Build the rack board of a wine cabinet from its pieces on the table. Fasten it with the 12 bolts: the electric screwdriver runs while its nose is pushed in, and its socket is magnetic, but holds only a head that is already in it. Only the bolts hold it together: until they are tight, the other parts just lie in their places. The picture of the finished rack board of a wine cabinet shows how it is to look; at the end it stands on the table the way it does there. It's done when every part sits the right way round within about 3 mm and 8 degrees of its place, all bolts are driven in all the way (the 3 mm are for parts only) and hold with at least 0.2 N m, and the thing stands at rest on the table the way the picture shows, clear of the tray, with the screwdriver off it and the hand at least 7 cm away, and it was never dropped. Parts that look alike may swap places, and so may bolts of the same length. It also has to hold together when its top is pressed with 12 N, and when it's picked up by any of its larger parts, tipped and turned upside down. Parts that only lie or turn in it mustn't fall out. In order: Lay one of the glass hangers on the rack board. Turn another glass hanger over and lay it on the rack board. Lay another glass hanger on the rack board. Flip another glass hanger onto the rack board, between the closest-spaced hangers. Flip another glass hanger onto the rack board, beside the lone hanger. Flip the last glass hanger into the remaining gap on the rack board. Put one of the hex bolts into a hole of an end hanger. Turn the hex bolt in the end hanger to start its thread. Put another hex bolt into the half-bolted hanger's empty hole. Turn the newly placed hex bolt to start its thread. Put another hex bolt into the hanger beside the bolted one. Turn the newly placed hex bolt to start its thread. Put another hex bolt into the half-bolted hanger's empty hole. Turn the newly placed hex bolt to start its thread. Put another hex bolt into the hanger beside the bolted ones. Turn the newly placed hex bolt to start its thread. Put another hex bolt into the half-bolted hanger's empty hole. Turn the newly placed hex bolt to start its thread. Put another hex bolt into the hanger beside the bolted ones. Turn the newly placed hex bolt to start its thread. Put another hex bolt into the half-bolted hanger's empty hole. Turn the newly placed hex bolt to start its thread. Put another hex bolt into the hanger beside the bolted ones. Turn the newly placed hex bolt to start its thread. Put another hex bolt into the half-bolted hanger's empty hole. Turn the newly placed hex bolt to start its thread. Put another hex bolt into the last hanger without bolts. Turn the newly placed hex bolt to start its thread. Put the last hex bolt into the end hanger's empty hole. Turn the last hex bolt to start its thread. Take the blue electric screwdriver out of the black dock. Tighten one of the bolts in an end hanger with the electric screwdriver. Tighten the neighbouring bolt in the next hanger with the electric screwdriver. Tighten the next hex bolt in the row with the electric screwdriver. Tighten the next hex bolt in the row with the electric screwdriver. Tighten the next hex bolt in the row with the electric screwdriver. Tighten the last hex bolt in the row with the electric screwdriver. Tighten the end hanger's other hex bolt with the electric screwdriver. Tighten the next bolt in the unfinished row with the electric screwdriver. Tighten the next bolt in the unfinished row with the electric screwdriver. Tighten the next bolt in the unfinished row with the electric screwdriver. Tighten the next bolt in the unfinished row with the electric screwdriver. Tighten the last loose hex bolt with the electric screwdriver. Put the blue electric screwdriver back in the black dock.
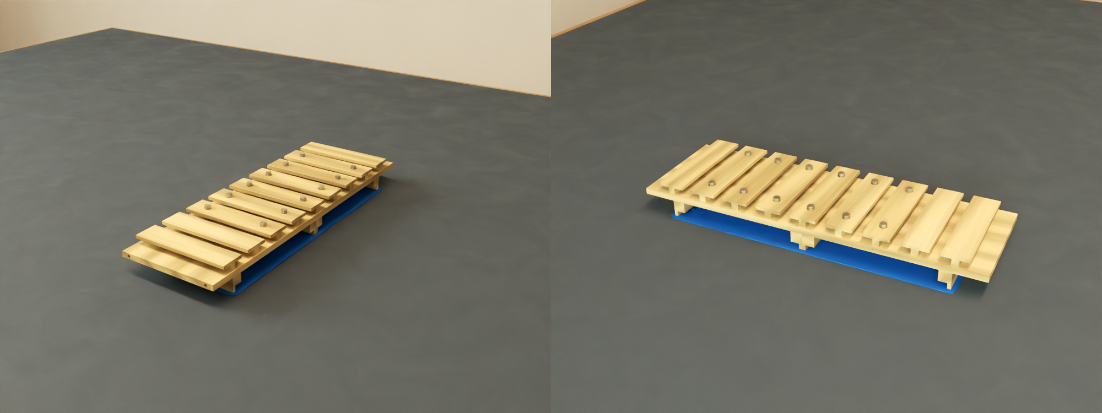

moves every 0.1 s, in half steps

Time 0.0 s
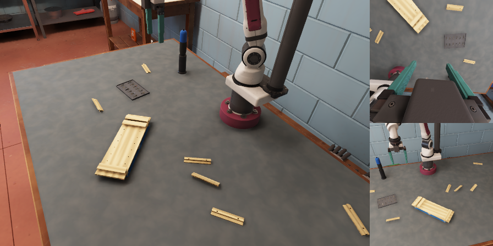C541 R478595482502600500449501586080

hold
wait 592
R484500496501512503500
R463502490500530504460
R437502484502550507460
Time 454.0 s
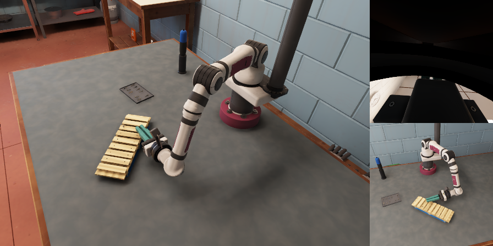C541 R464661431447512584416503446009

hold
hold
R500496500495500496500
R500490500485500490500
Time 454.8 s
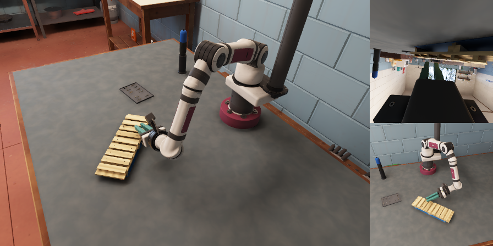C541 R464660431451540578416503445012

R503504499448502467500
R501504498448502467500
R501504498448504467500
R503506499448502467500
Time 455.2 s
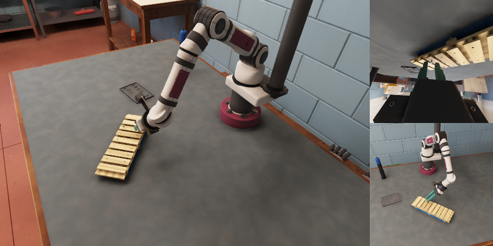C541 R464661431465574557416502446018

R503506499446502467500
R503504499446502468500
R501504498449502470500
R498504499453502471500
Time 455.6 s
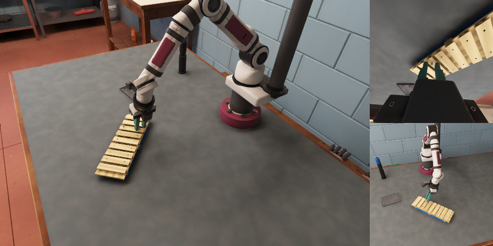C541 R465662431485595526416501446018

R499502497460502476500
R501502498467500481500
R503502499477500487500
hold
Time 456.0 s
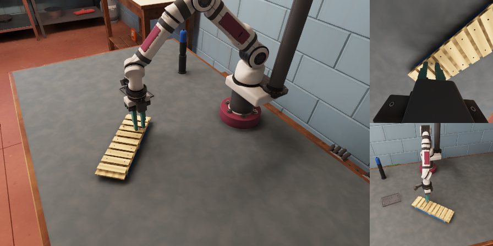C541 R465662430499600503416501447018

hold
R500500500
hold
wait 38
R498502499
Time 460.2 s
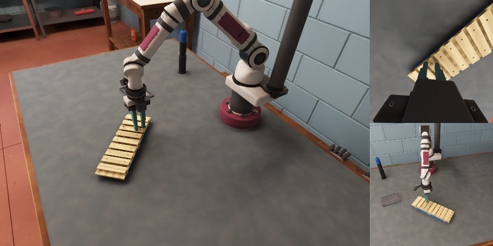C541 R465662430500600502415501447018

R498504499500500500482
hold
hold
hold
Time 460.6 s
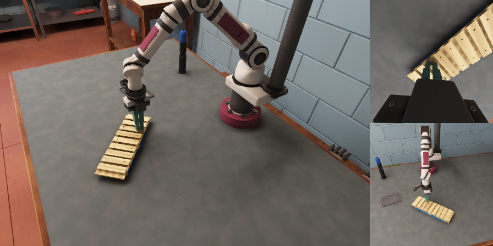C541 R465663430500600502415501447006

hold
R500502500
R499504497500508500500
R499504497500532500500
R500504496500560500500
R500504496500588500500
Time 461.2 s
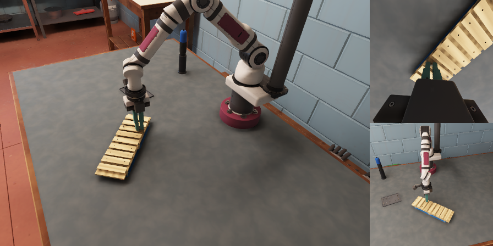C541 R465663430500600503406501466006

R500504496497606501500
R501504496497614501500
R501504496497616501500
R501504496498616499500
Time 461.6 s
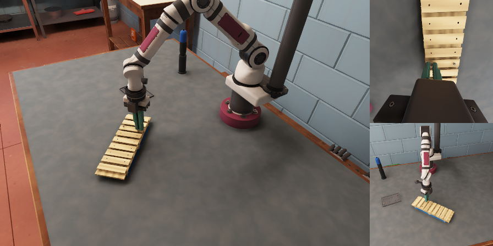C541 R465663430501600502409500541006

R499506497498616499500
R499504497498616499500
R499504497497616501500
R499504497497616501500
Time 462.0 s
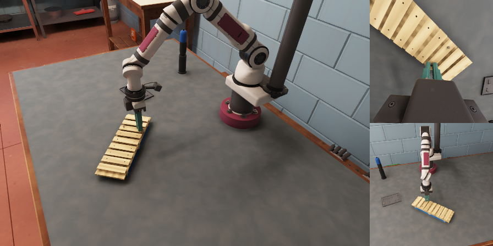C541 R465663431502600501467500595006

R499504497497614501500
R498504499499614502500
R498504499499616502500
R500504500498616499500
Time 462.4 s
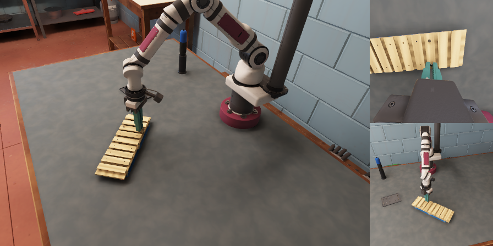C541 R465663431501600499546500589006

R500504500498610499500
R500506500500594500500
R500504500500572500514
R500504500500540500510
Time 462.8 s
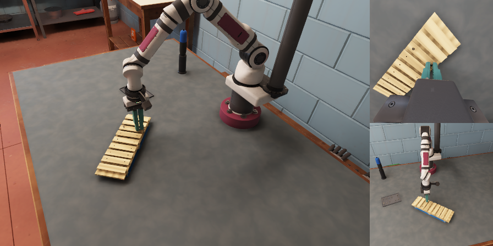C541 R465663431500600498591501542006

R500504500500506500500
R501502498500468500500
R500498500500438500500
R500498500500410500500
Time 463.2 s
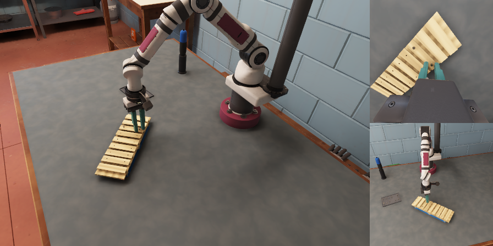C541 R465663431500600498583501556016

R499500502500394500500
R500500500500386500500
R500500500500384500500
R500500500500384500500
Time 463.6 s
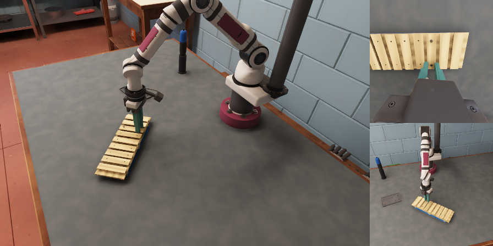C541 R465663431501600499520501598016

R500500500500390500500
R500500500500406500500
R500500500500430500500
R502498501500462500500
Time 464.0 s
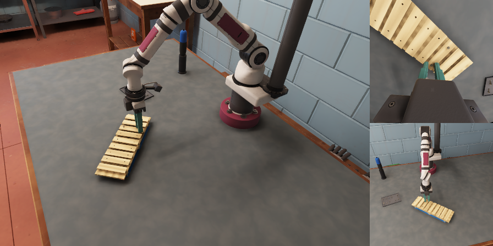C541 R464663430502600500455501589016

R502496501500486500484
hold
R500498500
hold
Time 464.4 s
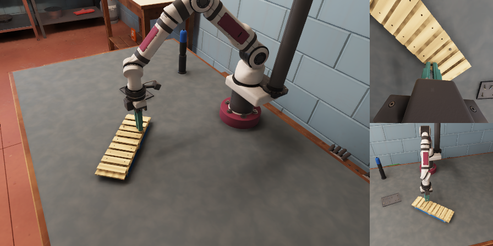C541 R465663431502600500449501586006

hold
R500502500
R500502500500510500500
R500502500500534500500
R500502500500562500500
R500502500500588500500
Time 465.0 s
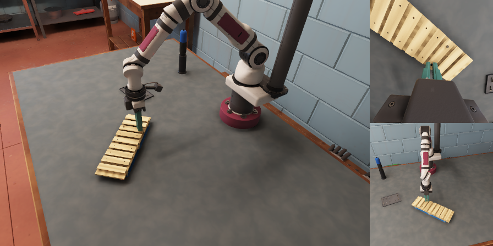C541 R465663431502600500470501595006

R500502500500606500500
R500502500500614500500
R500504500500616500500
R500504500500614500500
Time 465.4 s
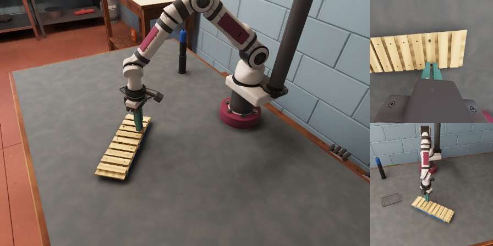C541 R465663431501600499545501589006

R500504500500616500500
R500504500500616500500
R500504500498616499500
R500504500498614499500
